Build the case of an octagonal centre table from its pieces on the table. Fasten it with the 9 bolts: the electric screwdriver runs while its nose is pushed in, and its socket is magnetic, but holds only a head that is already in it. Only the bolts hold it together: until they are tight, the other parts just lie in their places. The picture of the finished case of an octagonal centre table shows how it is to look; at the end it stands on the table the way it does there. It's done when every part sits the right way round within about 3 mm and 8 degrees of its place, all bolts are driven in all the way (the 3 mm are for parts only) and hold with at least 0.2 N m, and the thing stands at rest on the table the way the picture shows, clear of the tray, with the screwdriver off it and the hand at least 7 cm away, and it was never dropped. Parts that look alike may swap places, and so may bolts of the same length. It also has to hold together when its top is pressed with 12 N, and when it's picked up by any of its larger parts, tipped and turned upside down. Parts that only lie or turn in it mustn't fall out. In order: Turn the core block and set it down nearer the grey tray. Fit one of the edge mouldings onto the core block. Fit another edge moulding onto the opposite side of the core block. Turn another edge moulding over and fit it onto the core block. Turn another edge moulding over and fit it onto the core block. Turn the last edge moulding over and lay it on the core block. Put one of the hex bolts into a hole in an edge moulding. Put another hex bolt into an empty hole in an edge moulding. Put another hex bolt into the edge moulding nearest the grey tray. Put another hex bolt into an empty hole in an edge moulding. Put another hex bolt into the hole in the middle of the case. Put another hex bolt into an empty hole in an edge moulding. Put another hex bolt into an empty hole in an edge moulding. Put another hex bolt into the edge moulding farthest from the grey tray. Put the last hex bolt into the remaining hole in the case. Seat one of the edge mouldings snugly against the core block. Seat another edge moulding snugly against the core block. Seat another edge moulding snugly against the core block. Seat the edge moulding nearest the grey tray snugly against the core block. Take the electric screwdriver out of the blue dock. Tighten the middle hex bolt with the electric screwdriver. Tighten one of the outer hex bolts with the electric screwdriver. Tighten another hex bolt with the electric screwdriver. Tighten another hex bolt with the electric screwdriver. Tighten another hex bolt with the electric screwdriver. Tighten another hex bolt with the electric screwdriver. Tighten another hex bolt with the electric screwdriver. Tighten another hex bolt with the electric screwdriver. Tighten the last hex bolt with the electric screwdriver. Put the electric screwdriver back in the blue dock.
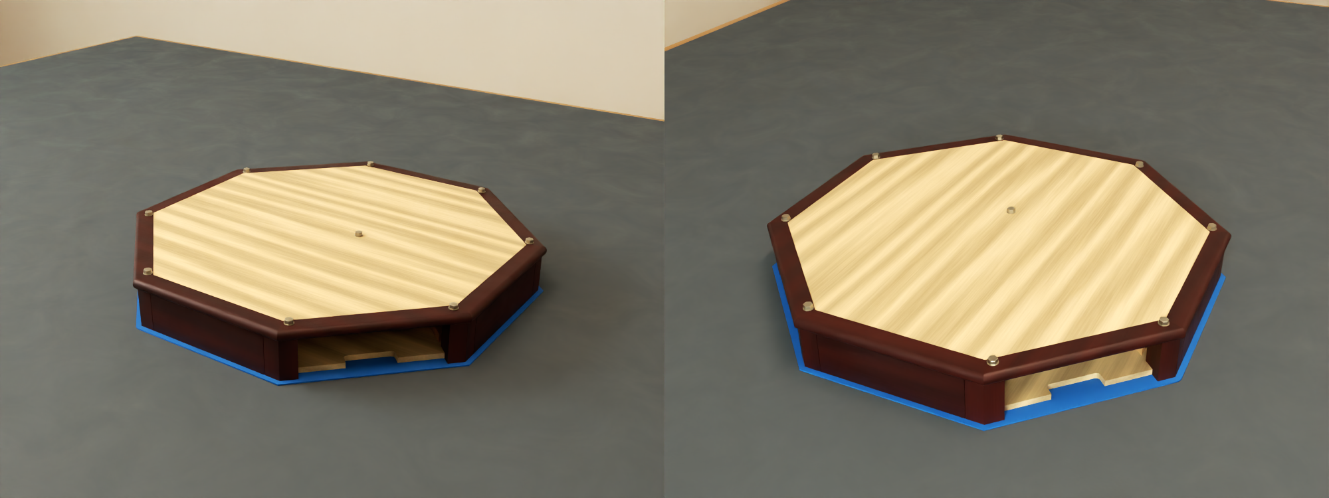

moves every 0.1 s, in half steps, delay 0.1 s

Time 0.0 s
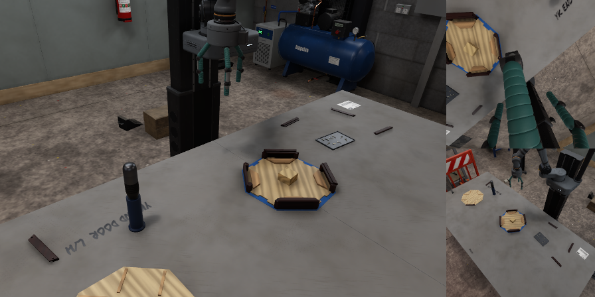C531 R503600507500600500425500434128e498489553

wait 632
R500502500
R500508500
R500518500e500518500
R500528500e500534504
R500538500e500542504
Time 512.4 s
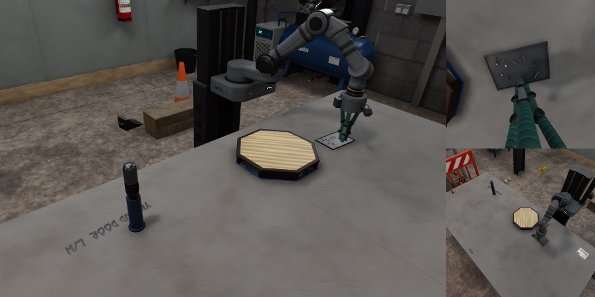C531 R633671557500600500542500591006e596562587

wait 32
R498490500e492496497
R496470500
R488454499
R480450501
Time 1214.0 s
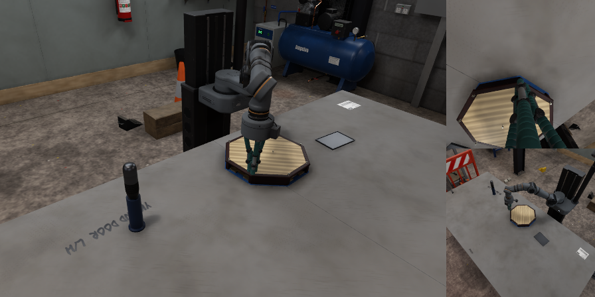C531 R532663483499600500415500447006e535582542

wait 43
R500502502
R500504506
R501506508
R500504506
R498504502
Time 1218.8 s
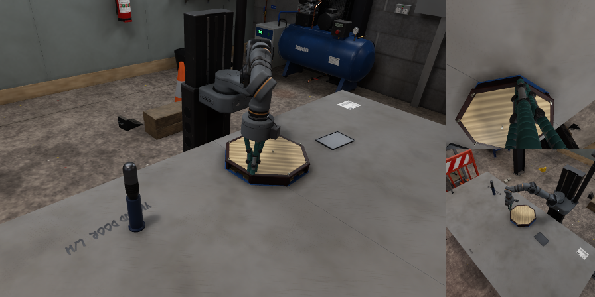C531 R532664484499600500415499447006e535582542

hold
R500504500
R500504500
R500504500
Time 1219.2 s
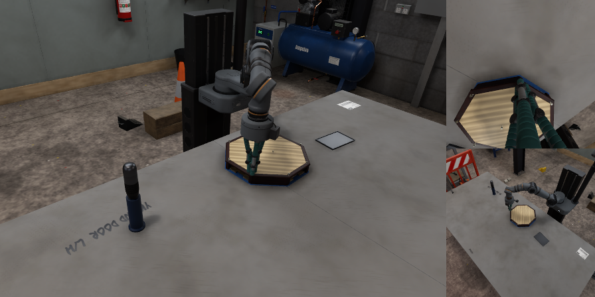C531 R532665484499600500415499447006e535582543

R500504500
hold
R500502500
hold
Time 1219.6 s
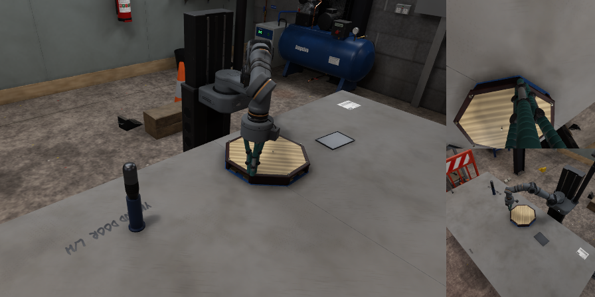C531 R532666484499600500415500447006e535582542

hold
hold
hold
hold
hold
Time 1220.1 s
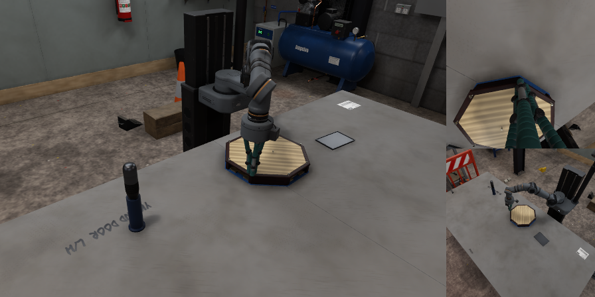C531 R532666484499600500415500447006e535582543

hold
hold
hold
hold
hold
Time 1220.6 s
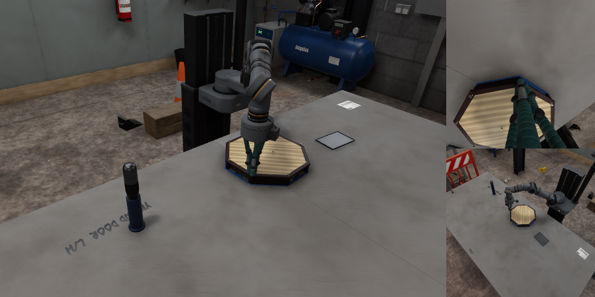C531 R532666484499600500415500447006e535582543

hold
hold
hold
hold
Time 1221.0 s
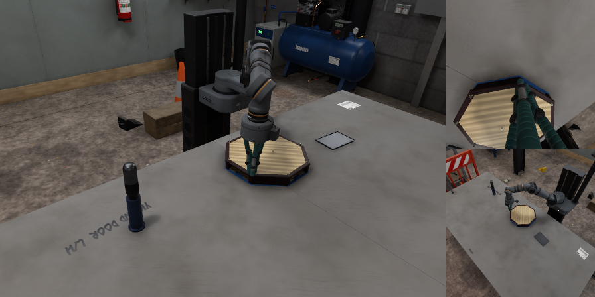C531 R532666484499600500415500447006e535582543

hold
hold
hold
hold
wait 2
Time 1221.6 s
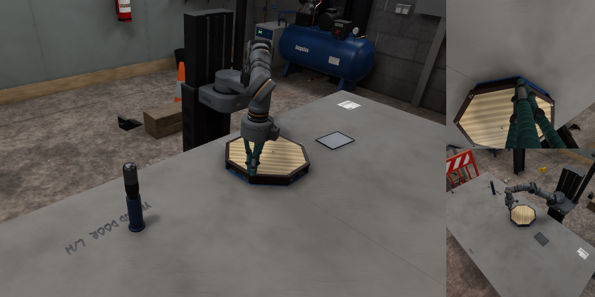C531 R532666484499600500415500447006e535582543

hold
hold
hold
hold
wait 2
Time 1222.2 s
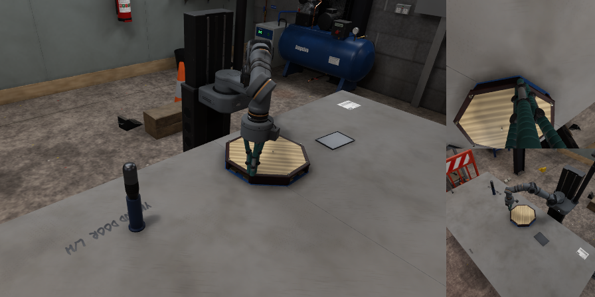C531 R532666484499600500415500447006e535582543

R500500500500502500503
hold
hold
hold
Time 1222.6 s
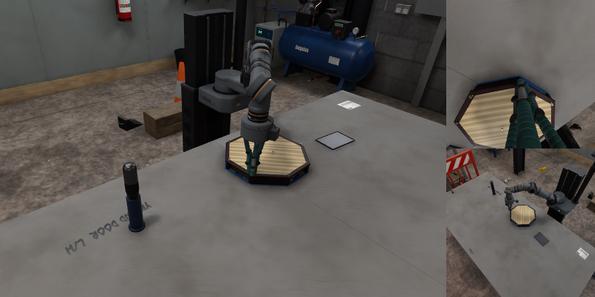C531 R532666484499600500415500448006e535582543

hold
hold
hold
hold
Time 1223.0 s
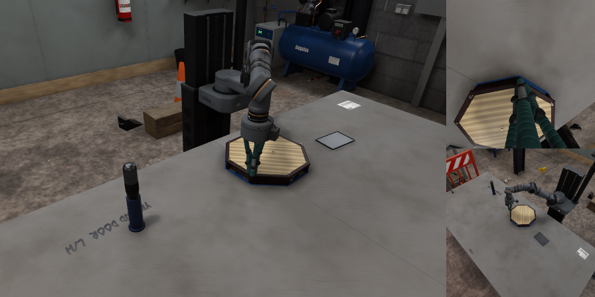C531 R532666484499600500415500448008e535582543

hold
hold
R500500502
R500498504
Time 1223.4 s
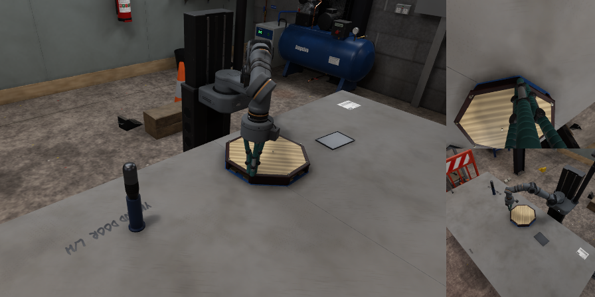C531 R532666484499600500415500448008e535582543

R500496504
hold
R498498504
R498498504
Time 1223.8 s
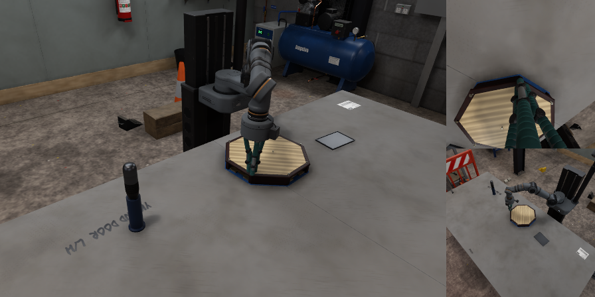C531 R532665485499600500415499448008e535581543

R500496504
R500496504
hold
hold
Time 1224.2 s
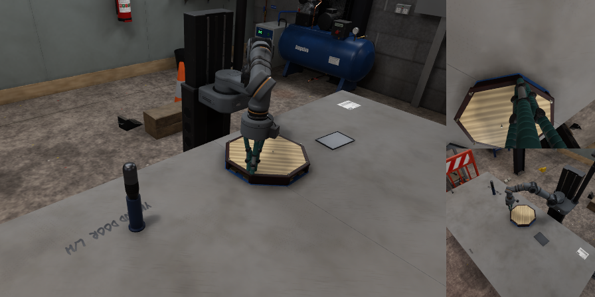C531 R531664486499600500415500448008e535580544

hold
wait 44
R500494502
R500482502
R506472500500498500506
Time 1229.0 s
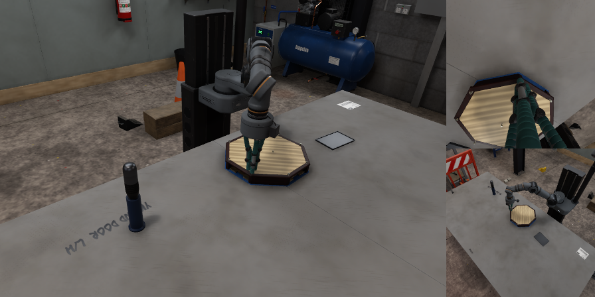C531 R531663486499600500415500448008e535580544

R522472498502494500500
R538480499502488500515
R548490499500482500500
R554498498500478500518
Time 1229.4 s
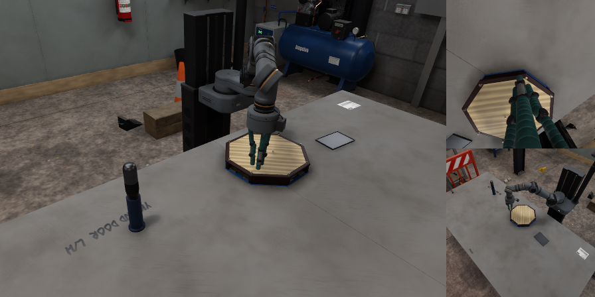C531 R537658486499600501418500443025e537579544

R556502498500476500500
R556502498500476500518
R556500500500476498500
R556500500500476498517
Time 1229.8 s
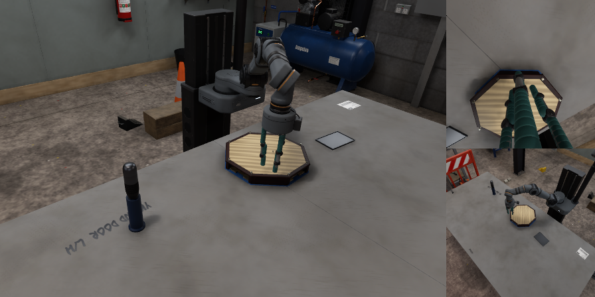C531 R549658486499600501430500429049e543580544

R556502498500478500500
R556502498500478500518
R556502498500476498500
R556500498500476498517
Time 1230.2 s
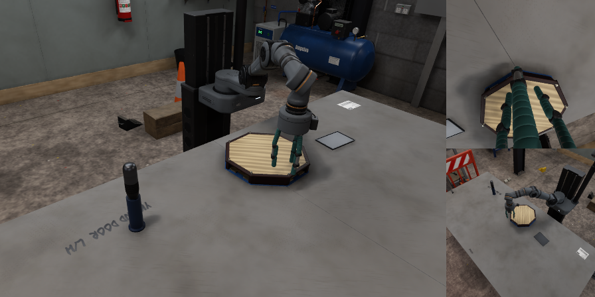C531 R562658485499600501444500417072e549582543

R556500498500476500500
R556502498500476500517
R556502498500478498500
R550504498500480498514
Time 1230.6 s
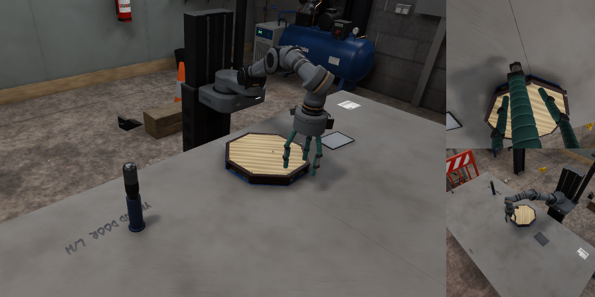C531 R574659485499600501460500409095e555586541

R540514499500482500500
R530524498498488500500
R520534499498492498500
R510538501500496498500
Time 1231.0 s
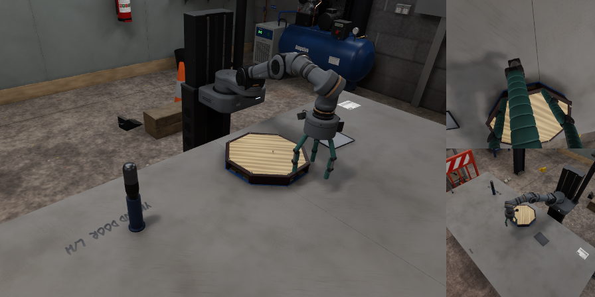C531 R582662485499600500470500404104e559591539

R502540500
R500534498
R500518498
hold
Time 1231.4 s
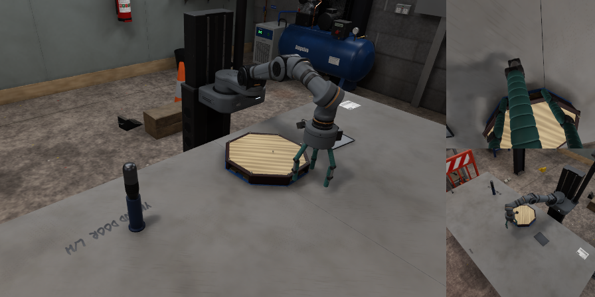C531 R583670485500600501471501404104e561593539

R500498500
hold
hold
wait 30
R496502504500498500500
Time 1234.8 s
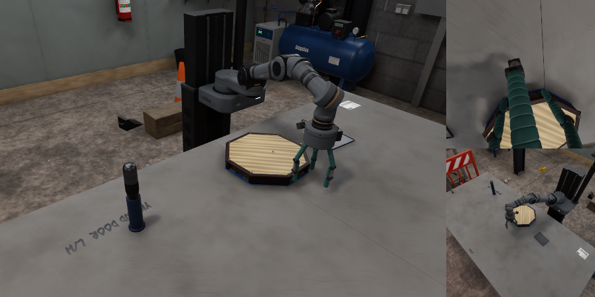C531 R583670485500600500471500404104e561593539

R495504508
R496502506
R498500504
R496500502
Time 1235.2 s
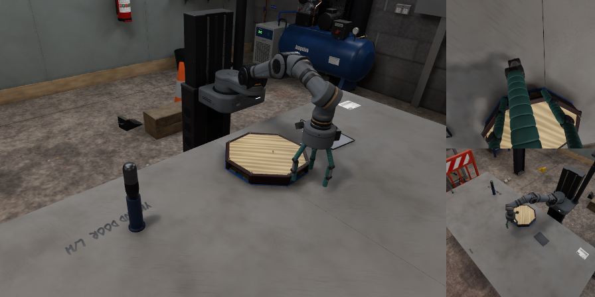C531 R582671486500600500472500404104e561591540

R496500502
R498500504
R498500504
hold
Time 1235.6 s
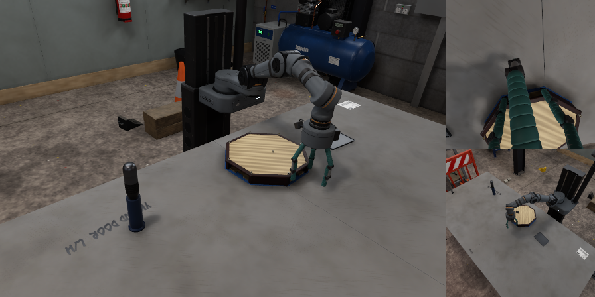C531 R581671486500600500472500404104e560590541

hold
hold
hold
hold
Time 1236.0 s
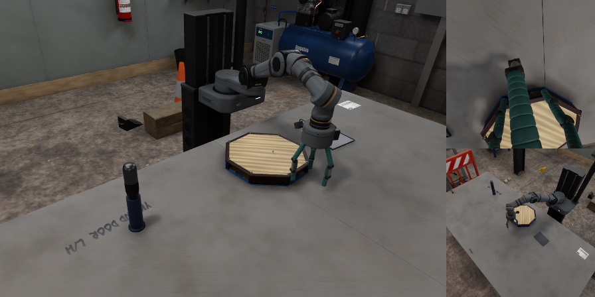C531 R581671486500600500472500404104e560589541

hold
hold
hold
hold
